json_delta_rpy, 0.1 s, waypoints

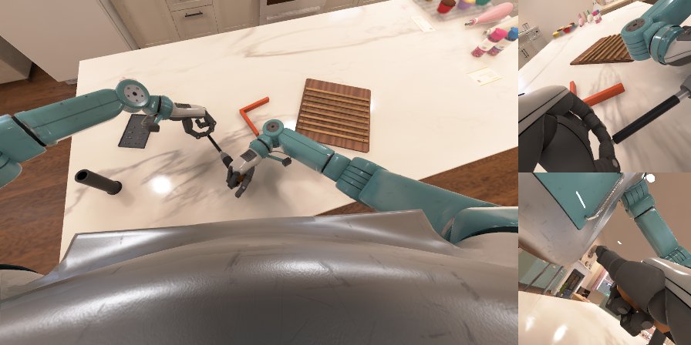R 286 70 42, -58 48 -66, -36 57 74, 0, tips 67 94 79, 22 42 70, 5 35 59. L 485 147 53, -25 -24 -94, -55 83 -6, 0, tips 18 -39 106, 20 -51 108, 6 -45 63. Base. Head -4 68. Camera 136 -4 549, 37 -3 -93, -7 -100 0

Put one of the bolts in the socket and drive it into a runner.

{"right": {"position": {"x": 0.1, "y": 0.2, "z": 0.7}, "rotation": {"roll": -0.1, "pitch": 0.0, "yaw": 0.1}, "thumb": {"thumb_x": -3.4, "thumb_y": 1.9, "thumb_z": -0.2}, "index": {"index_x": 0.3, "index_y": 2.6, "index_z": -4.9}, "middle": {"middle_x": -0.1, "middle_y": 4.8, "middle_z": -2.8}}, "left": {"position": {"x": -1.0, "y": -0.4, "z": 0.0}, "thumb": {"thumb_x": 1.1, "thumb_y": -4.0, "thumb_z": -2.7}, "index": {"index_x": 0.6, "index_y": 4.5, "index_z": -2.7}}, "base": {"forward": -0.1, "left": 0.2, "turn_left": 0.0}, "head": {"pan": 0.7, "tilt": 0.0}}
